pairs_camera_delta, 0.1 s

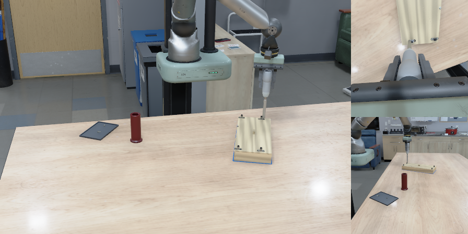R 357 -125 1778, -1 92 39, -98 -7 16, 35. Base. Camera 771, 0 -92 -39

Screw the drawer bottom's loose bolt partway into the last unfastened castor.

position x=-1 y=+3 z=+0 rotation rx=-0.1 ry=+0.1 rz=-0.2 grip=-34
